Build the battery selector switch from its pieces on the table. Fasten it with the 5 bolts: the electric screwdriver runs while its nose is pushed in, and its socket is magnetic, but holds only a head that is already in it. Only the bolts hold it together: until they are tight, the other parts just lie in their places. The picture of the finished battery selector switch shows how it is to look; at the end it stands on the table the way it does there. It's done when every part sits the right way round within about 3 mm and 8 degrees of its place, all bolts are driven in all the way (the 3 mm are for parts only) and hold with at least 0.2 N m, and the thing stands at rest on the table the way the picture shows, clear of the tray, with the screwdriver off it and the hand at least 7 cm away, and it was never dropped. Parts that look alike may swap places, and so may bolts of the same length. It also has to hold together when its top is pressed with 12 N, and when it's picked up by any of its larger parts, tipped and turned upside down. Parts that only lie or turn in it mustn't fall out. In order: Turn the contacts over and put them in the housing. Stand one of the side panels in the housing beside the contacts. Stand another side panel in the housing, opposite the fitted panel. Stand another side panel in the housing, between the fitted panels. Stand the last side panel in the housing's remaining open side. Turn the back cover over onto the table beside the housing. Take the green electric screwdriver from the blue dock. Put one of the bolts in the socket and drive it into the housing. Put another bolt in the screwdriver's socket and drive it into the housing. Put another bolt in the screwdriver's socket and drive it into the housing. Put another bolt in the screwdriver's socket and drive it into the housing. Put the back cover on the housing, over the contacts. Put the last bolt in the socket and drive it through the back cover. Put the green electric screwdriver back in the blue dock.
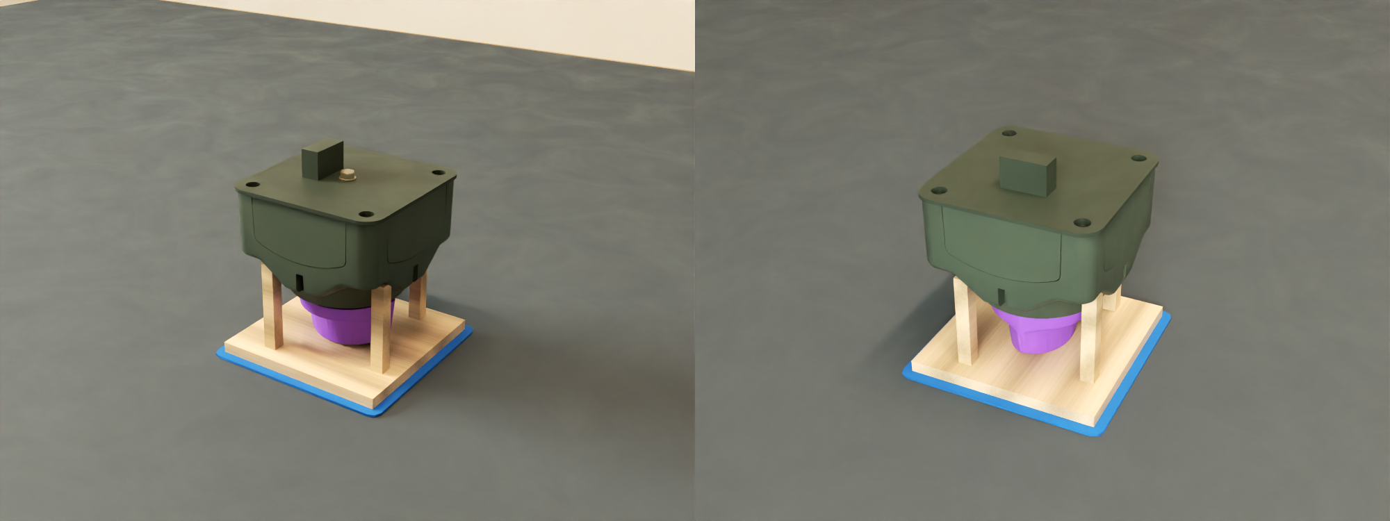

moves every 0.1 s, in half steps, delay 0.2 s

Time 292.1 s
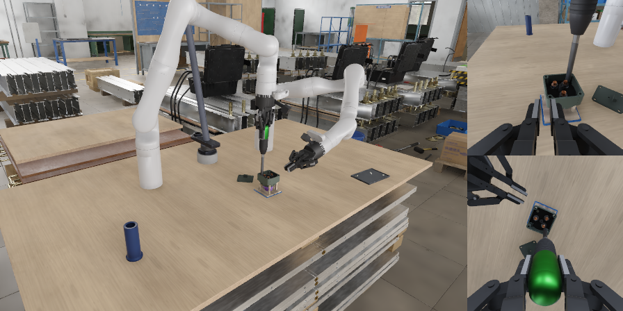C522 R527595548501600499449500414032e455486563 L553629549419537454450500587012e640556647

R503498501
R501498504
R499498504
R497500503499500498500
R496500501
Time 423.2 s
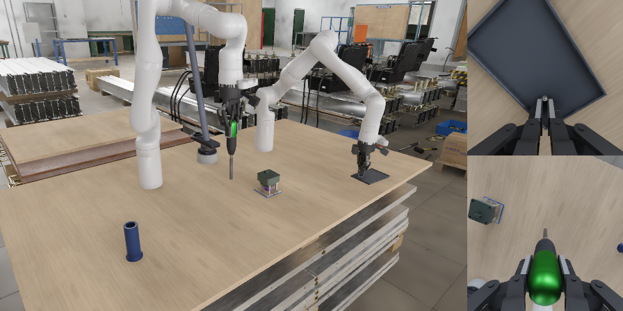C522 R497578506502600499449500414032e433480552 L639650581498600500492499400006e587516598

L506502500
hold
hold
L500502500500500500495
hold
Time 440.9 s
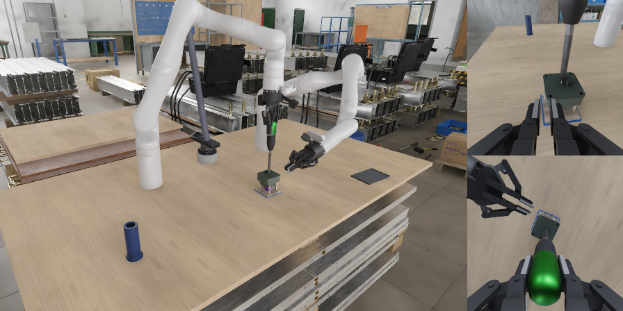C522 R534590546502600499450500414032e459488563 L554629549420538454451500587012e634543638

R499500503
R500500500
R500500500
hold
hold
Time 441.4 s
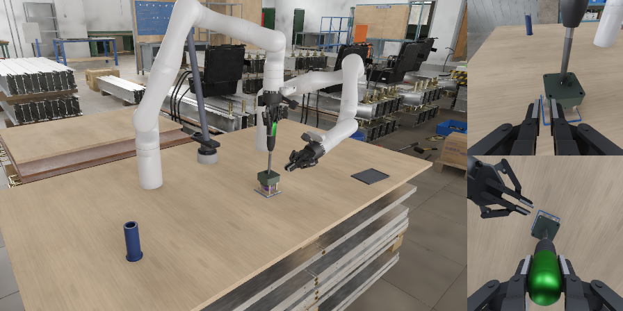C522 R534591547502600499450500414032e459488564 L554629549420538454451500587012e634543638

hold
hold
L497500499
R500502500 L489500493
R500506500 L477500488
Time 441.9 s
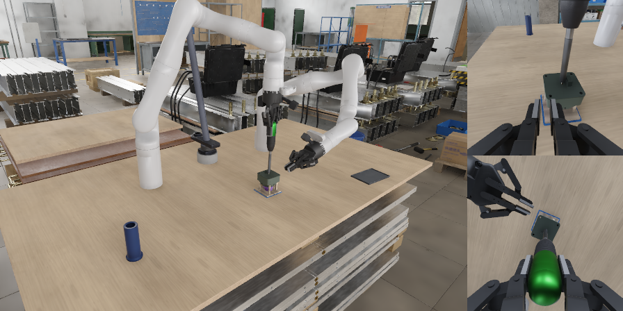C522 R534591547502600499450500414032e459488564 L554629549420538454451500587012e634543638

R500510500 L470500484
R500510500 L470500484
R500514500 L475504487
R500514500 L483508493
L492510496
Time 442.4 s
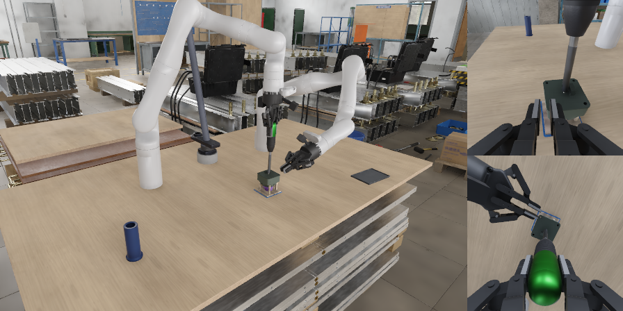C522 R534592547502600499450500414032e459488564 L548629545419538454451500587012e634545634

L496510499
R500512500 L500510500
L500510500
hold
hold
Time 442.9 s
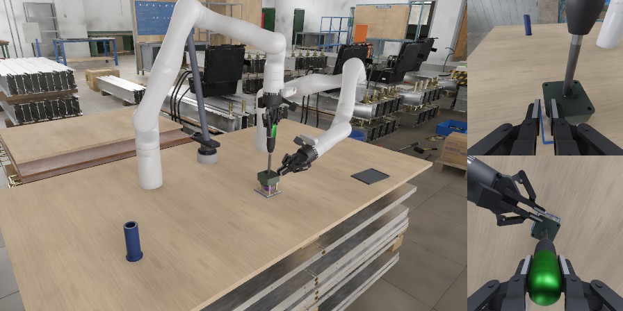C522 R534592547502600499450500414032e459489564 L546632544419537454451500587012e634548633

hold
hold
R500512500
hold
hold
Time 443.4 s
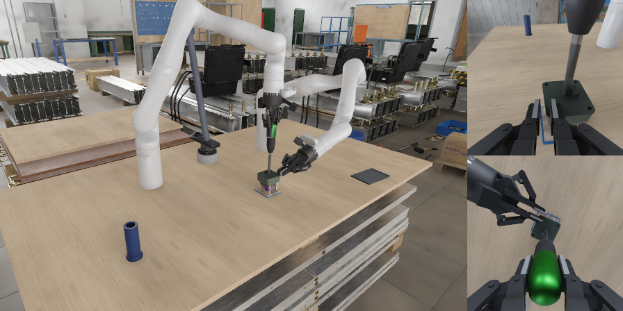C522 R534593547502600499450500414032e460489564 L546632544419537454451500587012e634548633

hold
hold
hold
R500512500
hold
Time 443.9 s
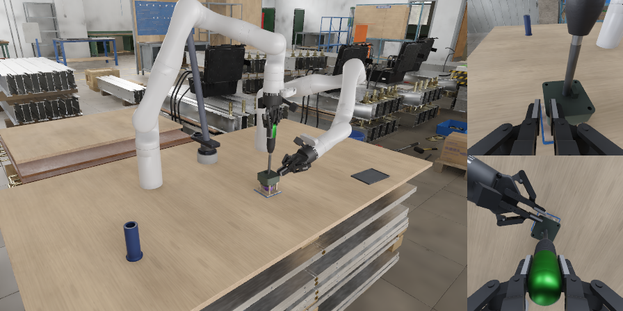C522 R534593547502600499450500414032e460489564 L546632544419537454451500587012e634548633

hold
hold
hold
R498512501
hold
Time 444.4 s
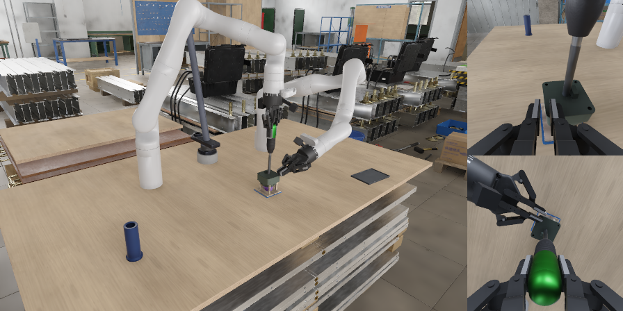C522 R534593547502600499450500414032e460489564 L546632544419537454451500587012e634548633

R500510500
hold
hold
hold
R498510501
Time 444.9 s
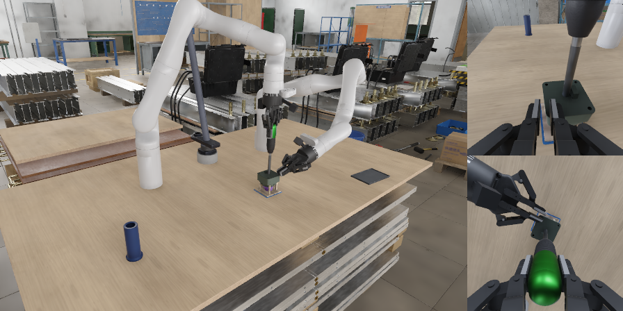C522 R534593547502600499450500414032e460489564 L546632544419537454451500587012e634548633

hold
hold
R500510500
hold
hold
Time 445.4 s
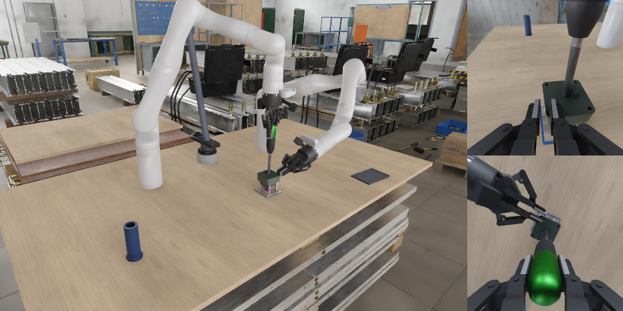C522 R534593547503600499450500413032e459488564 L546632544419537454451500587012e634548633

hold
hold
hold
hold
hold
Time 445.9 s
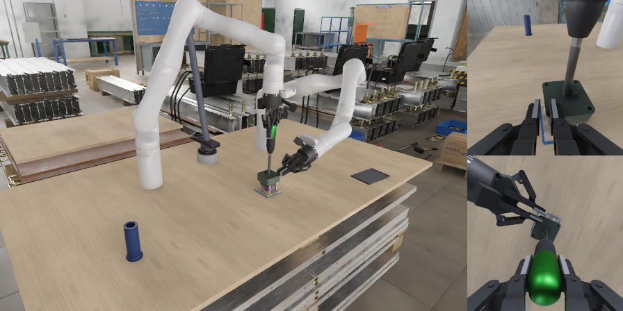C522 R534593547502600499450500414032e459488564 L546632544419537454451500587012e634548633

hold
hold
hold
hold
hold
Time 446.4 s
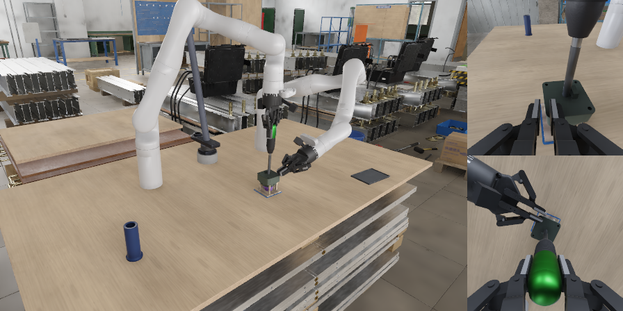C522 R534593547502600499450500414032e459488564 L546632544419537454451500587012e634548633

hold
hold
hold
hold
hold
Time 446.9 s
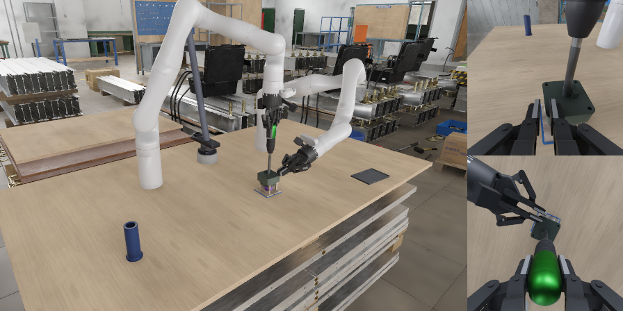C522 R534593547502600499450500414032e459488564 L546632544419537454451500587012e634548633

hold
hold
hold
hold
hold
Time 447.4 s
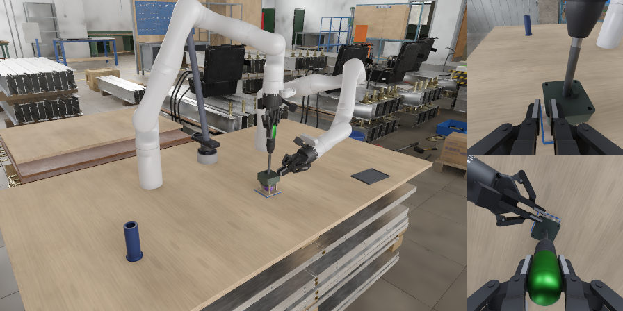C522 R534593547502600499450500414032e459488564 L546632544419537454451500587012e634548633

hold
hold
hold
hold
hold
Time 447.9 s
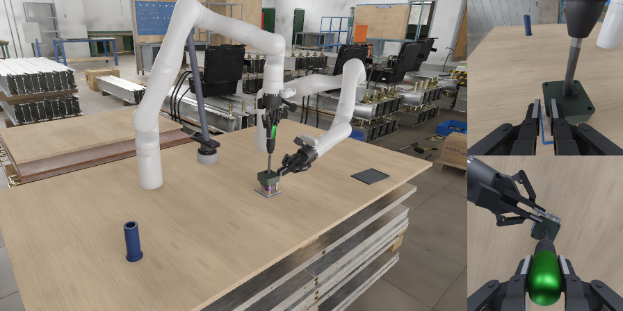C522 R534593547502600499450500414032e459488564 L546632544419537454451500587012e634548633

hold
hold
hold
hold
hold
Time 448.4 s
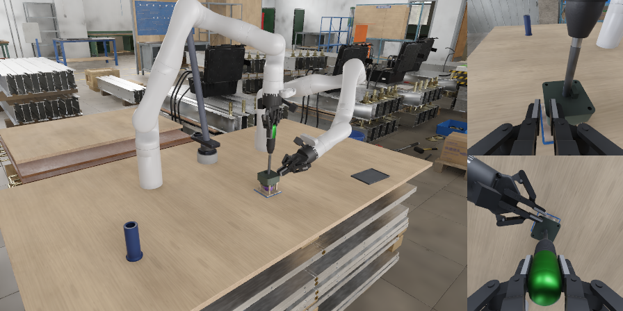C522 R534593547502600499450500414032e459488564 L546632544419537454451500587012e634548633

hold
hold
hold
hold
hold
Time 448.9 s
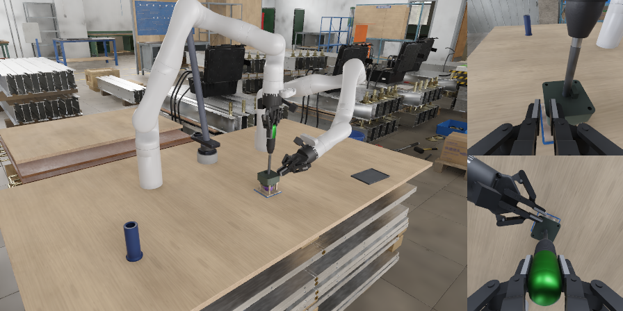C522 R534593547502600499450500414032e459488564 L546632544419537454451500587012e634548633

hold
hold
hold
R500508500
R500500500
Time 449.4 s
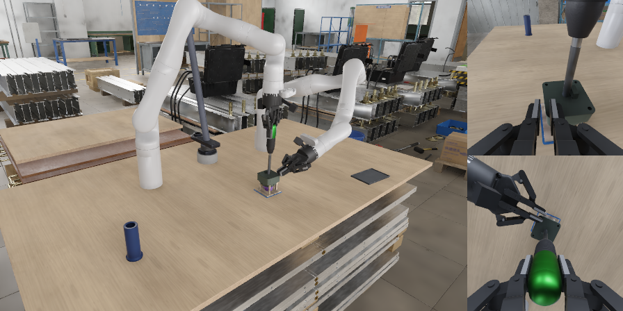C522 R534593547502600499450500414032e459488564 L546632544419537454451500587012e634548633

R500488500
R500480500
R497466497 L502502499
R491452490 L503494501
R476454478500498500500 L508484504
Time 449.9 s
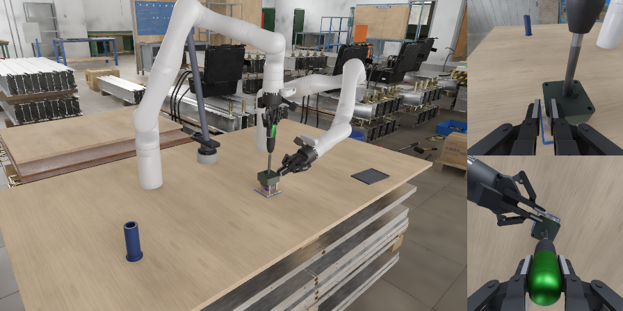C522 R534592547503600499450500414032e459488564 L546632544419537454451500587012e634548633

R452468454500494500500 L526472515501498497500
R432490435501492502500 L541466525503496497540e484440534
R420496426500492500500 L554462533510492491540
R419492427500492500500 L552460538514488485540
R417490423500492500500 L550456539519480481540
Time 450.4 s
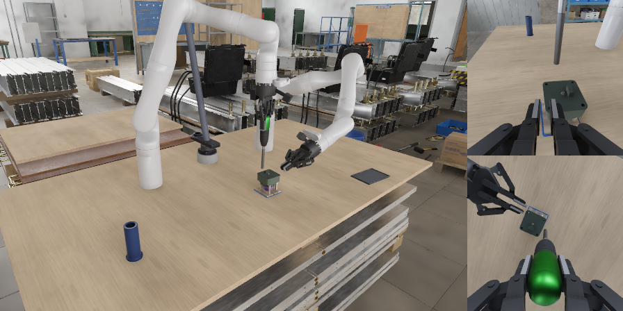C522 R525583537502600498453500412032e450484560 L551627547421539453449500586014e633540637

R417492421501492502500 L545458538521476479532
R419494421500492500500 L542456535520474477500
R420496424500492500500 L542458533520472477500
R419498427500492500500 L537458532518472476500
R418498425500492500500 L537460530514472479500
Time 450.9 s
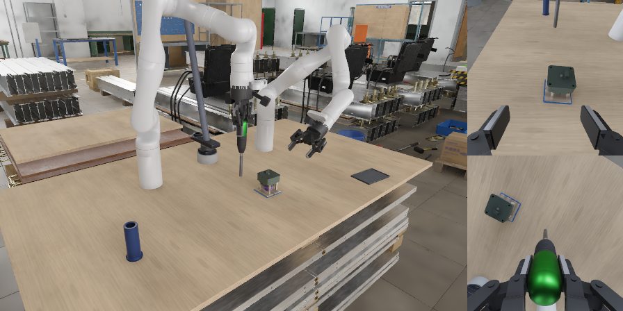C522 R503582517503600499460500408032e435480554 L563615558438559448434496575085e614509650

R418498425500492500500 L528470523510478484500
R417498427500492500500 L519484515507486489500
R419496429498492501500 L507494508
R421496428498492501500
R419494427501492502500e510502486 L500500500500500500500
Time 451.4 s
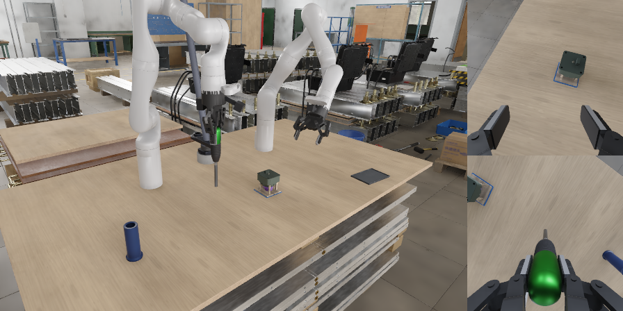C522 R484582499503600499467501406032e427479552 L571607564460573445419500559086e587489658

R414494424501492502500
R415496424500492500500
R417496421498492501500
R417496421500492500500
R419494421500492500500
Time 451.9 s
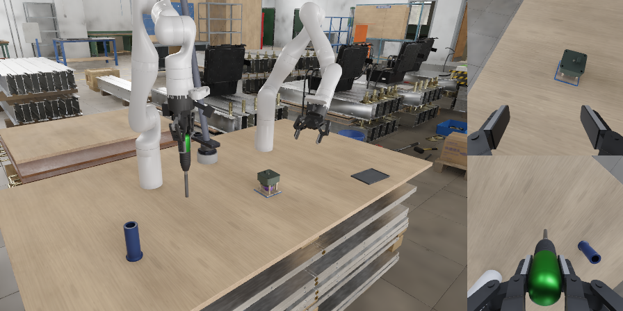C522 R460581477503600499475500403032e429479547 L572607565461574445418500558086e586488658

R417496423500494500500
R421498428498492501500
R427496433498492501500
R438496442500494500500
R452496454500496500500e507516454
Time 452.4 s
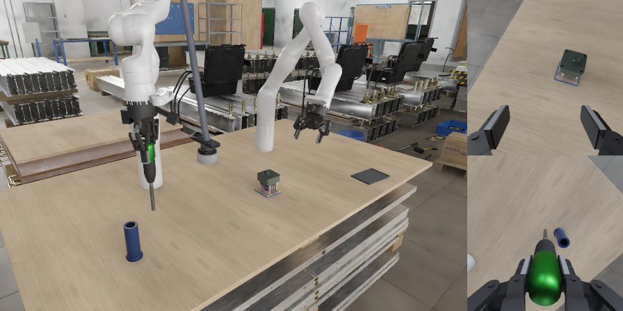C522 R438580456503600500482501402032e433483532 L572607565461574445418500558086e586488658

R465498469
R483498484498498501500
hold
hold
hold
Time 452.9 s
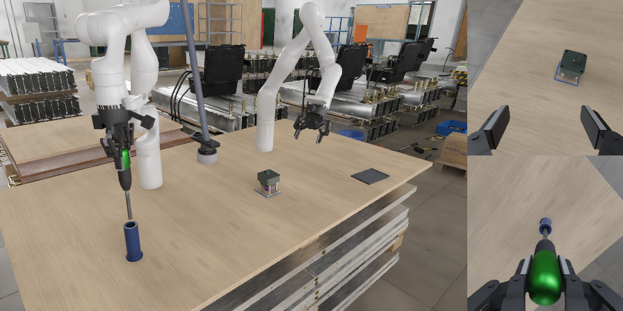C522 R427580445504600500486501401032e434486522 L572607565461574445418500558086e586489658

hold
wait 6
R500500500
R500510500
R499522503
R499540503
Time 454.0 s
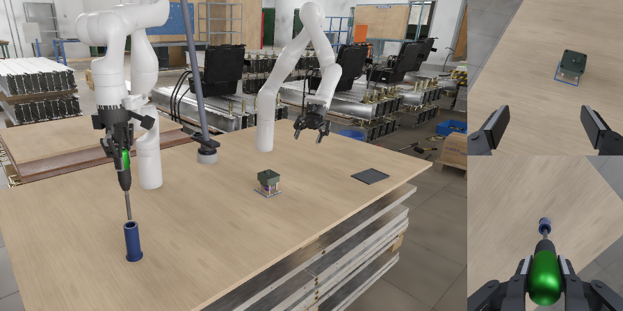C522 R427580445503600500486500401032e434486522 L572607565461574445418500558086e587489658

R500552500
R502562499
R500562500
R499558503
R499550503
